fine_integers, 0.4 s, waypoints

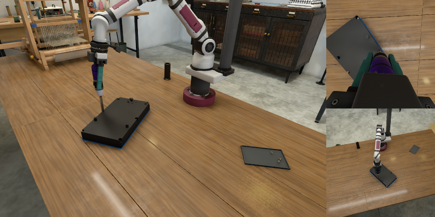R 484 -156 174, 20 -3 -98, -14 -99 0, 34. Camera 803 615 538, -57 -64 -52, -75 66 1
48397,-15636,17404,31048,-2207,3198,3440

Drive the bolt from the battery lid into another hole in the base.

48436,-15703,16923,31064,-2222,3190,24
